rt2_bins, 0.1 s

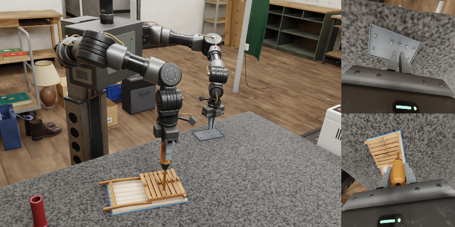R 594 -349 211, 0 0 -100, 73 -68 0, 31. L 541 223 45, 0 0 -100, 51 86 0, 7. Base. Camera 1045 -1163 829, -43 79 -44, 87 50 5

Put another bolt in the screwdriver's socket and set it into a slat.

0 128 128 128 128 128 128 255 128 128 127 128 128 129 235 128 128 128
